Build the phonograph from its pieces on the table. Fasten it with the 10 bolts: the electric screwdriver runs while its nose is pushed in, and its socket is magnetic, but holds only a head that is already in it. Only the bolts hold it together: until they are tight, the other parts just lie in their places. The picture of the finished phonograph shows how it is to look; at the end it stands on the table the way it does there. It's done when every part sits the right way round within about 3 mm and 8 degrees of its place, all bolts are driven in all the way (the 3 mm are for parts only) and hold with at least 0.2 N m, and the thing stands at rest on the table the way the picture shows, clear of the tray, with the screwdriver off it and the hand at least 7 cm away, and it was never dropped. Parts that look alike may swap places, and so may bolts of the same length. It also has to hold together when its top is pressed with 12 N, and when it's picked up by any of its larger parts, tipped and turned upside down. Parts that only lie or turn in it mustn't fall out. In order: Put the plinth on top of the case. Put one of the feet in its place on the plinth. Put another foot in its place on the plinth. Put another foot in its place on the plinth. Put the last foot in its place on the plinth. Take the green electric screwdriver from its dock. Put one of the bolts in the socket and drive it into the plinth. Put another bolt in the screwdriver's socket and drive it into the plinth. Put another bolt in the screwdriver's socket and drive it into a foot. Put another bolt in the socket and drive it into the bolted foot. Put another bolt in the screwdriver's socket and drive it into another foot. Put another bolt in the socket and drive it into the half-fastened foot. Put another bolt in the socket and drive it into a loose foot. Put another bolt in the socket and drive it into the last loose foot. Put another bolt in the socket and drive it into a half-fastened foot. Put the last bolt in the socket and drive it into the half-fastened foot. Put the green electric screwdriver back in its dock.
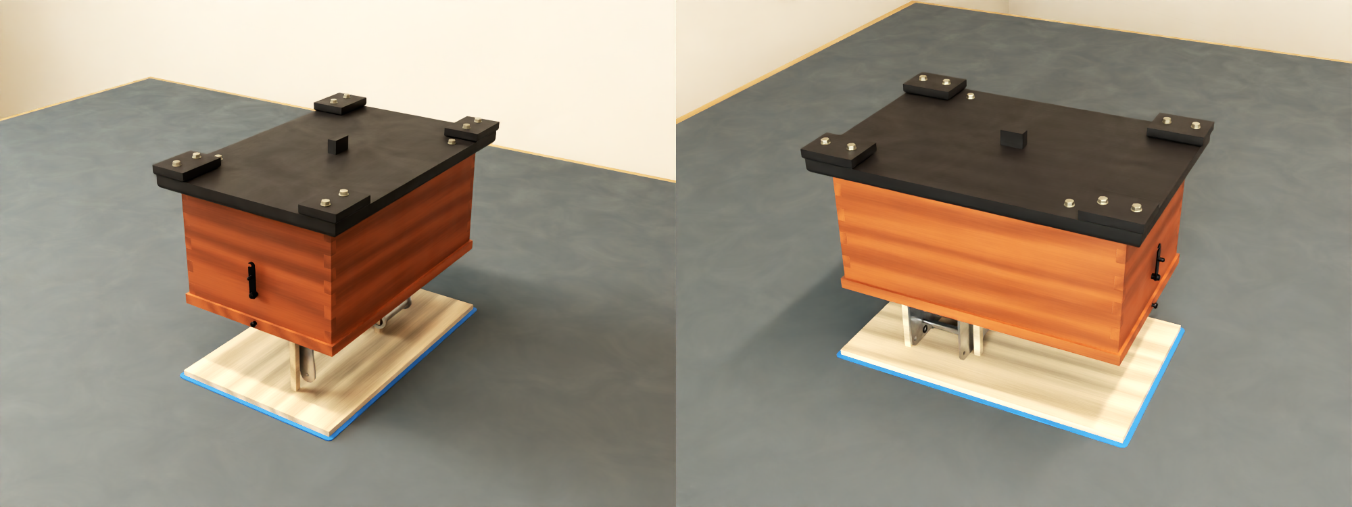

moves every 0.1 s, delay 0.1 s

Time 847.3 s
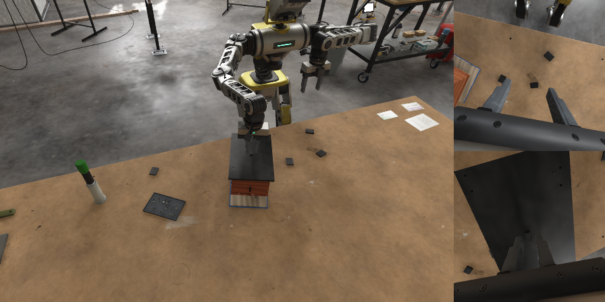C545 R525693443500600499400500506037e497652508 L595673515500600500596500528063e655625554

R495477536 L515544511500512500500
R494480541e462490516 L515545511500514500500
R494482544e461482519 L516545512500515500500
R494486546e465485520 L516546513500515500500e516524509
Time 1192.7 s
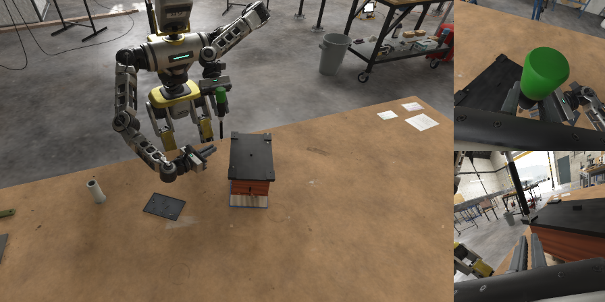C545 R488697449573512568567511426008e401679466 L499653450525561425405500469029e532601541

R477516487510506531500 L544490508
R478515488509508531500 L545492509e523505527
R480514489509509530500 L545495510
R482513490509511529500 L545497511
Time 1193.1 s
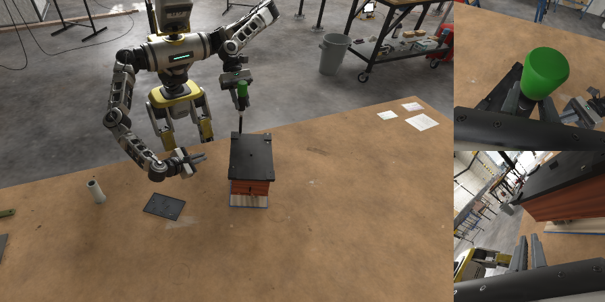C545 R478704444569535564545549425008e394674463 L519649454525561425405500469029e543603552

R484512490508513529500 L545499511e520511526
R484512490507514529500 L543500510
R484511490507515529500 L540499509
R485511490507517528500 L531499507
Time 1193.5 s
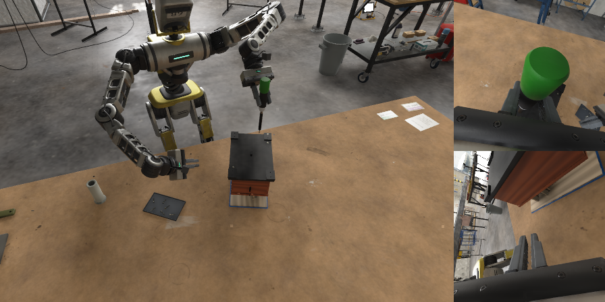C545 R471709439561556556503569428008e389668461 L538649458524561425405500469029e553608564

R485511490506519527500e493483496 L521498506e505503511
R485511490504520526500 L510498503
R484510490504521525500 L503498501
R485511491503522524500
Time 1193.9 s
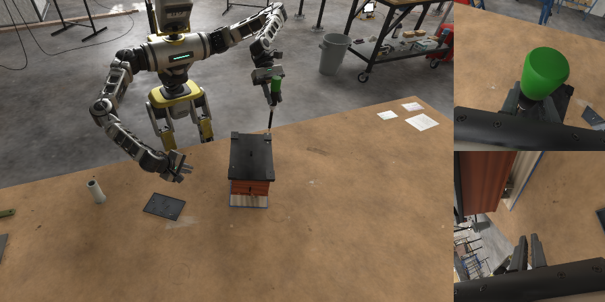C545 R464714435549574546455566440008e386661460 L546649460524561425405500469029e556610569

R485510490502523523500
R484509489501524522500
R483510489500525522500
R482511490499526521500
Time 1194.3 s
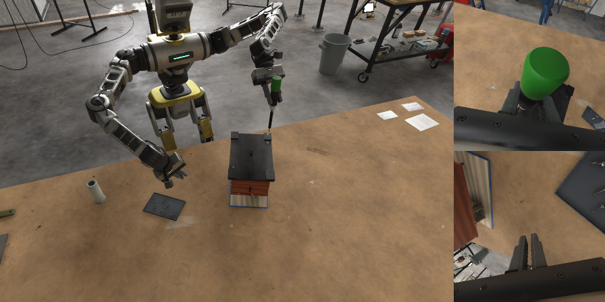C545 R457718430535588533418546465008e385656459 L546649460525561425405500469029e556610569

R482511489497527519500
R481511488496528518500
R479511487495528517500
R476512486494528516500
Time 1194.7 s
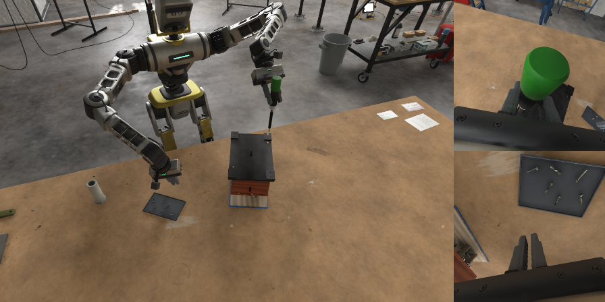C545 R449723425519597517402519502008e384651459 L546649460525561425405500469029e556610569

R475514486493528514500
R478517487493526512500
R482521490493521509500e504499499
R489521494496512505500 L500500500
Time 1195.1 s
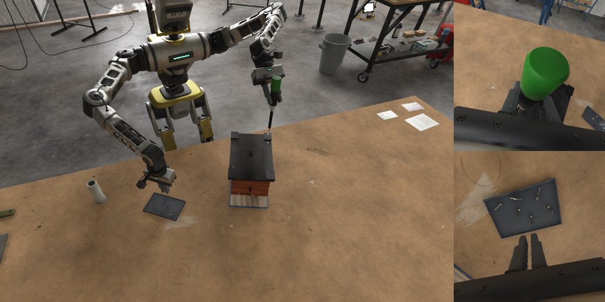C545 R439730420503600502408502540008e383650459 L546649460525561425405500469029e556610569

R496518498498504502500
R500512500
R500504500500500500500
R500500500
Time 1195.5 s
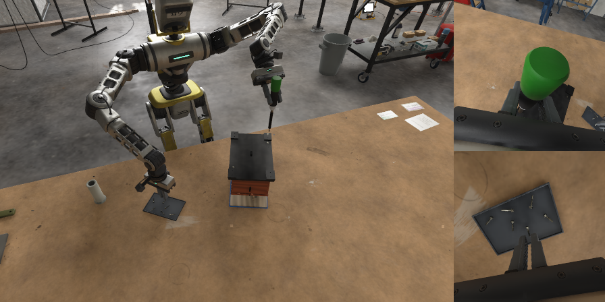C545 R437737418500600499411501546008e385651459 L546649460525561425405500469029e556610569

hold
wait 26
R500501500 L499500501
R500507500 L500507501
R500512499500499500500 L500514501
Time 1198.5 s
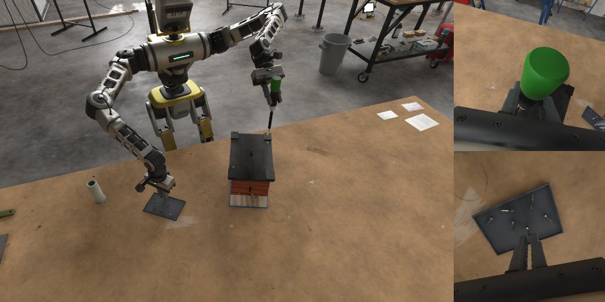C545 R437737418500600500411501546008e385652459 L546650460525561425405500469029e556610569

R500512499 L500516501
R500509500 L500512500
R500507501 L500508500
R500506500 L500506501
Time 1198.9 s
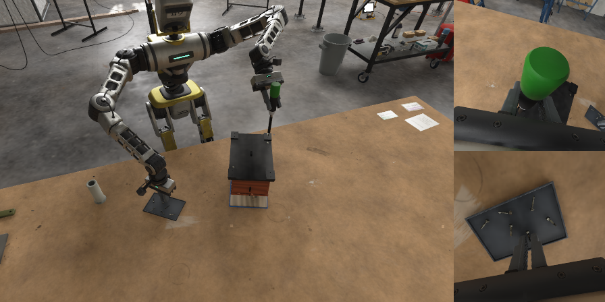C545 R437742418500600500411500545008e386654459 L546656460525561425405500469029e557613568

R500504500 L500504501
hold
L499502500
L499502500
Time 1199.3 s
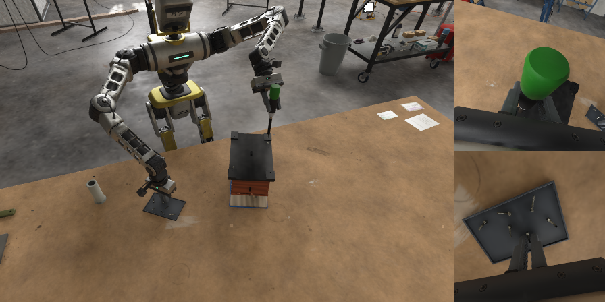C545 R437743418500600500411500545008e387655459 L546658460525561425405500469029e557613568

L499502500
L500502500
L500501500
hold
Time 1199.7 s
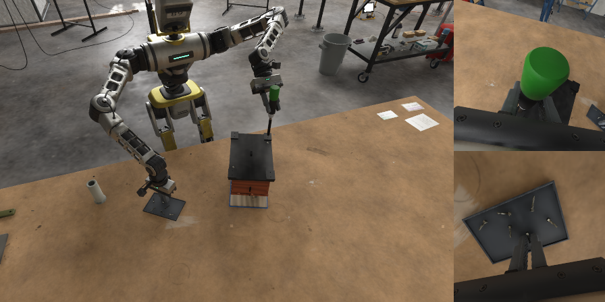C545 R437743418500600500411500545008e387655459 L546659460525561425405500469029e558614568

hold
hold
hold
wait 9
R500501500500500500497 L500500500
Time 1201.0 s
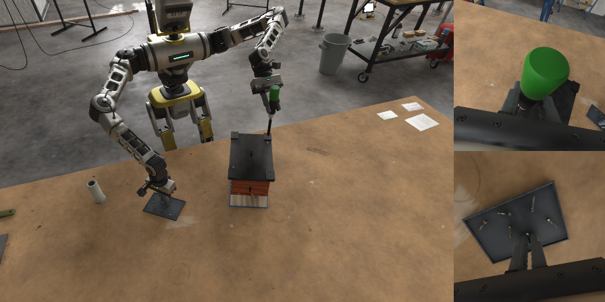C545 R437743418500600500411500545008e387655459 L546659460525561425405500469029e558614568

L500502500
R500501500500500500497 L500504500
L500504500
L500503500
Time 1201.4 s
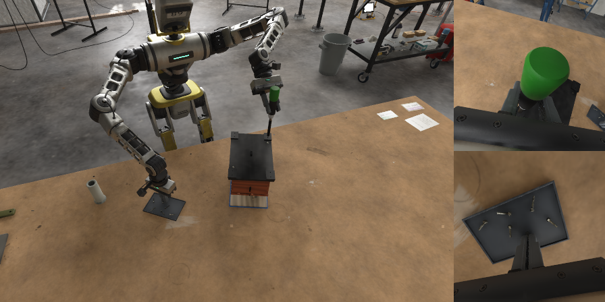C545 R437743418500600500411500545001e387655459 L546660460525561425405500469029e558614568

R500501500500500500505 L500502500
L500502500
hold
L500501500
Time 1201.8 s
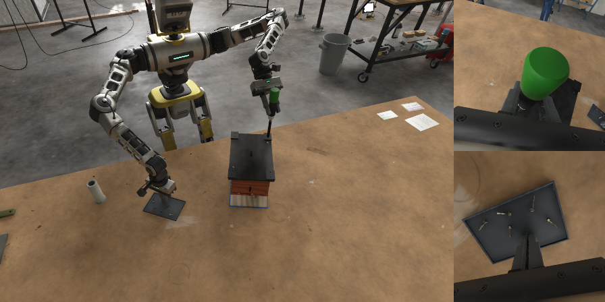C545 R437743418500600500411500545002e387655459 L546661460525561425405500469029e558615567

hold
hold
L500501500
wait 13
R500497500 L500502500
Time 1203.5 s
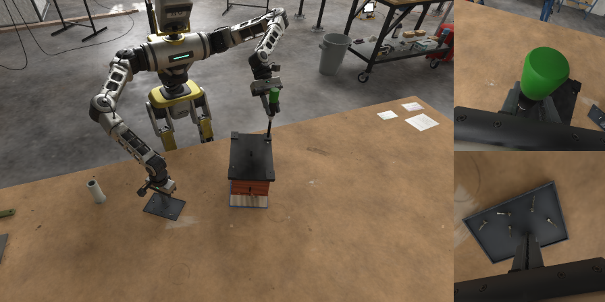C545 R437743418500600500411500545002e387655459 L546661460525561424405500469029e558615568

R499487500 L500503500
R501479501501498499500 L500504500
R507478504502493497500 L500505500e499499498
R512482506504489495500 L501506499
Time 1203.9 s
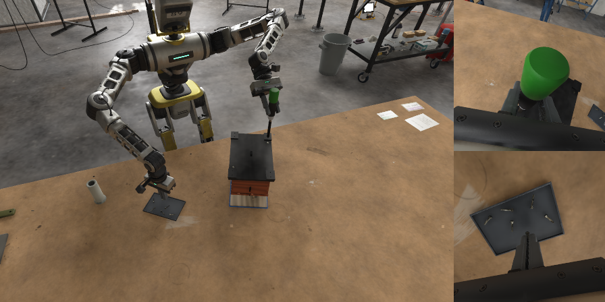C545 R438737419502600501410501543002e385653459 L546662460525561424405500469029e558615568

R514486509505486494500
R516489510505484493500
R516491510505483492500 L500504500
R516492509505484491500 L500505500
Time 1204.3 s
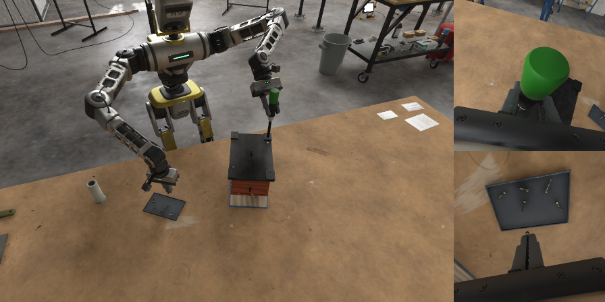C545 R444731423510599509403508522002e384651459 L546662460525561424405500469029e558615567

R515492509504484491500
R514492509503484491500
R514493508503484491500
R513493507503484490500
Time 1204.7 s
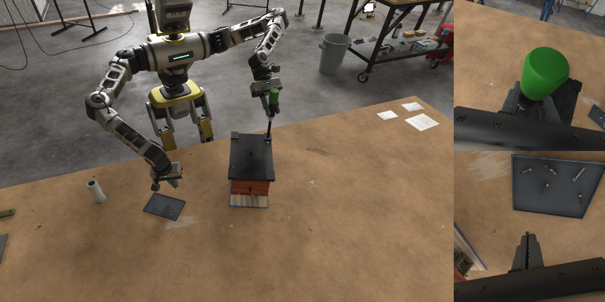C545 R450727427520596518402521498002e384652459 L546662460525561424405500469029e558615567

R513494507503485490500 L501505499
R512494507502485489500
R512494507501485489500
R510494506501485489500
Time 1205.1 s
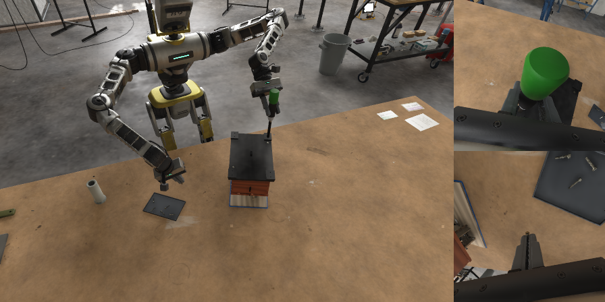C545 R456724430530592527410536477002e385655459 L546662460525561424405500469029e558615567

R510493507501485488500
R510493507501486488500
R510493506500486488500
R511493506500486487500
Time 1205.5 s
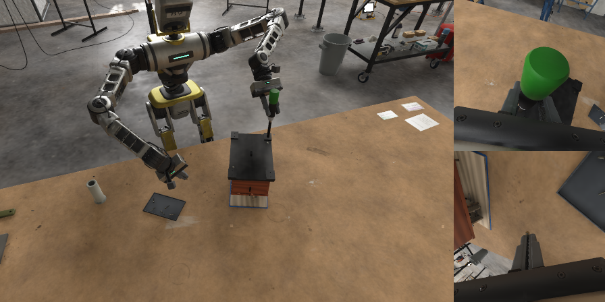C545 R460721433539585535425551458002e385658459 L546662460525561424405500469029e558615567

R510494506499487487500 L501505500
R510494506499487487500
R510494506499487487500 L500505499
R510494506498487486500 L500505499
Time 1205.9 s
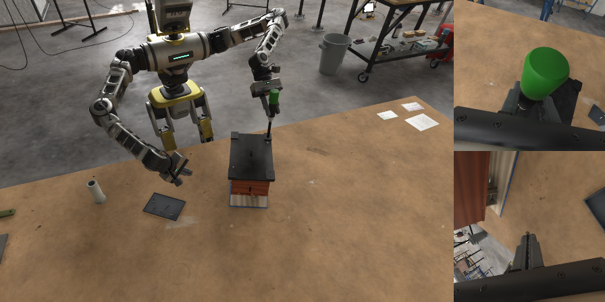C545 R464718436546577543447563444002e386660460 L546663460525561424405500469029e558615567

R510494505498488486500
R510493506498489486500
R509493506498489485500 L501505499
R509494506497489485500
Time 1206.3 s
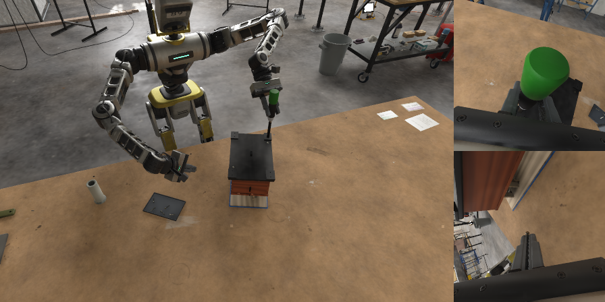C545 R469715439554568550472570434002e388664460 L546663460525561424405500469029e558615567

R510494506497489485500
R510493506497490484500
R510493505496491484500
R510493505496491484500
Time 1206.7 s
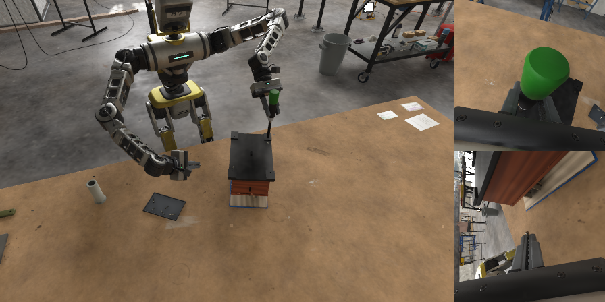C545 R473712441560557556500570428002e390667461 L546663460525561425405500469029e558615567

R510493506496491484500 L500505499
R510493507496492484500
R510492506496493484500
R511492506496493484500
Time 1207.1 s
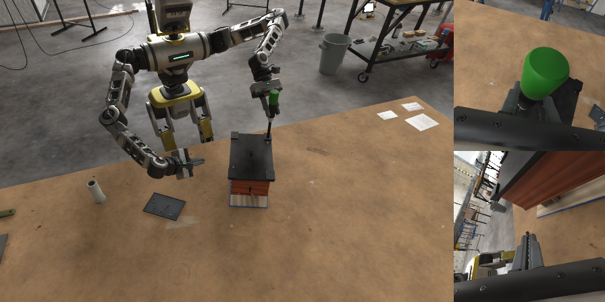C545 R477709444565546560526561425002e392671462 L546663460525561425405500469029e558615567

R511492506495493483500
R511491507495494483500
R512492507495495483500
R513491507495495483500
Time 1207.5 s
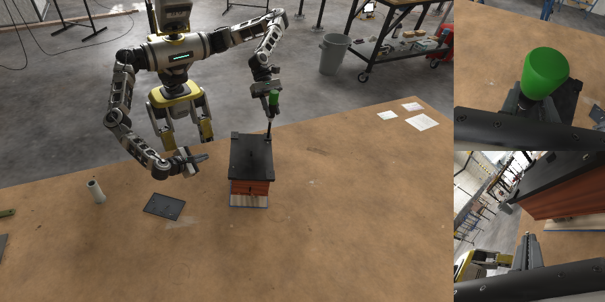C545 R482705447569533564548546425002e394674463 L546663460525561425405500469029e558615567

R513491507495495483500 L501505499
R513490508494496482500
R514490509495497482500
R514489509495497483500
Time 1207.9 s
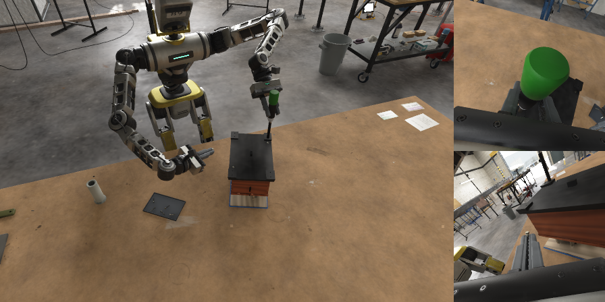C545 R488700451572520567562524426002e398678465 L546663460525561425405500469029e558616567

R514489507495498484500
R513491506495499486500 L501505500
R510493505497499489500
R506495503498499493500
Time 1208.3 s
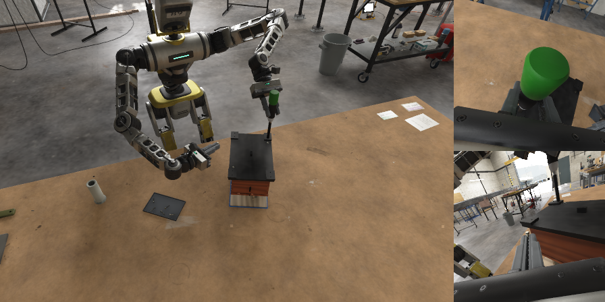C545 R493696454573509568568503427002e402681467 L546664460525561424405500469029e558616567

R503499501
L500505499
hold
hold
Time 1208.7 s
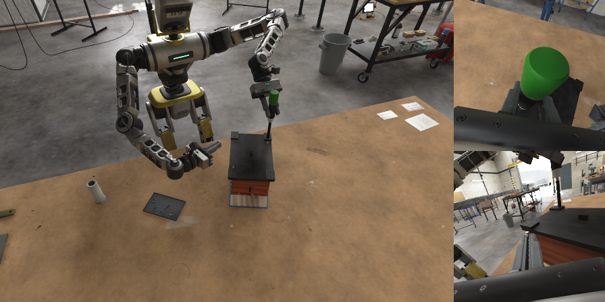C545 R494695455573506568568500427002e403681467 L546664460525561425405500469029e558616567

R500500499
L501505499
hold
hold
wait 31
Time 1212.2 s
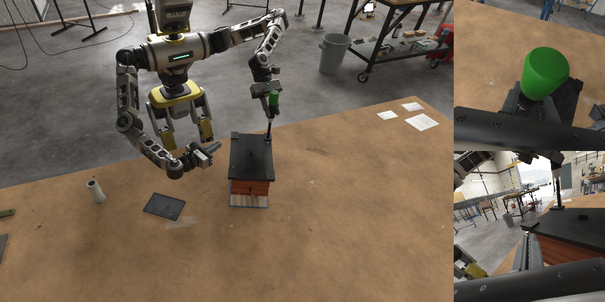C545 R494695454573506568568500427002e403681467 L546664460525561425405500469029e558616567

hold
hold
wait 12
L501503499
L501495499
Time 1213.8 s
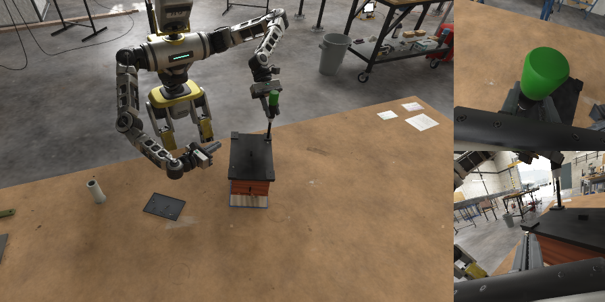C545 R494695454573506568568500427002e403681467 L546664460525561425405500469029e558616567

L499485499
L495475499e494487501
L486467498
L472478496
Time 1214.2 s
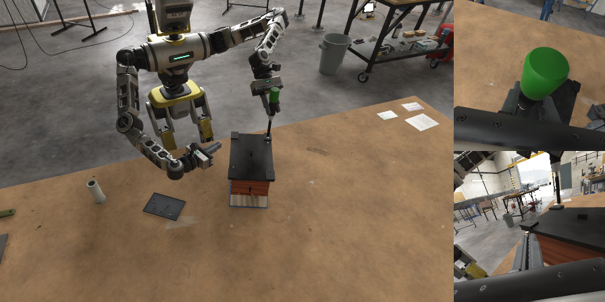C545 R495695454573506568568500427002e403681467 L545658459524561425405500469029e557613567

R500501500 L461490493
L456495491e482485477
L455495491
L454496490
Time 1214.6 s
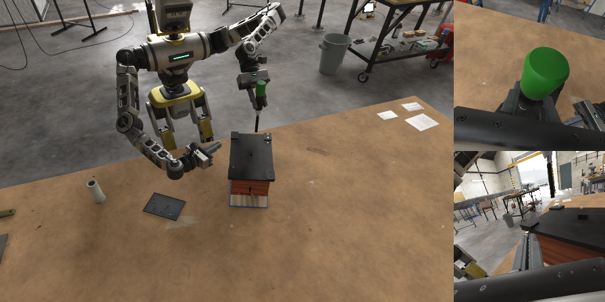C545 R494695454573506568568500427002e403681467 L530652457525561425405500469029e551607560

L454497489e475489473
L454497488
L455498489
L459502492e473493477
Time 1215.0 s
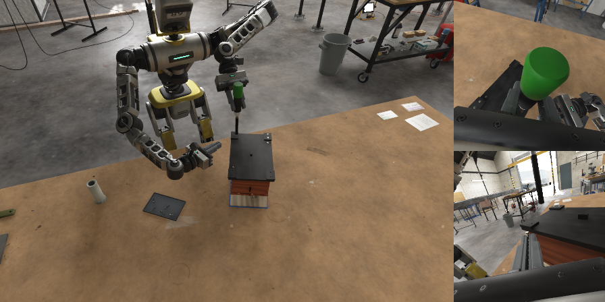C545 R494695454573506568568500427002e403681467 L510651452525561425405500469029e540602549

L466505494
L481510498
L494513500
L500508501
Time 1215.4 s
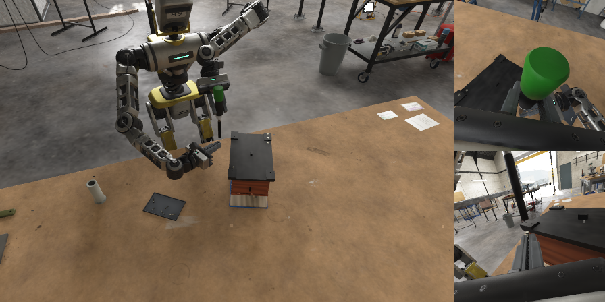C545 R494695454573506568568500427002e403681467 L496653450525561425405500469029e531601540

hold
hold
hold
hold
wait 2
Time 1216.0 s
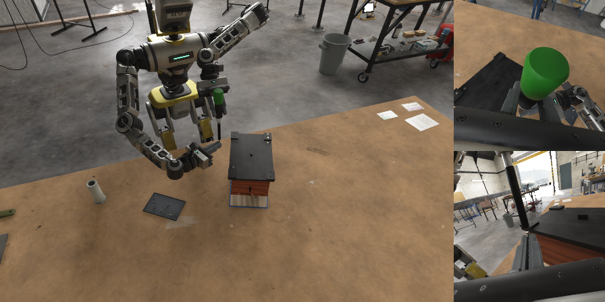C545 R494695454573506568568500427002e403681467 L496656450525561425405500469029e531601540

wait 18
L500500500
L499501500
L499503499
L499504500
L500504501
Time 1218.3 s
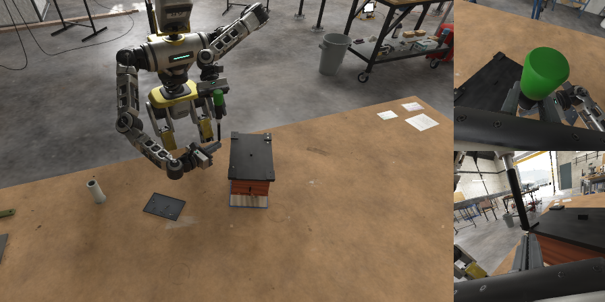C545 R494695454573506568568500427002e403681467 L495657449525561425405500469029e531602539

L500504501
L500503501
L499503501
L500504501
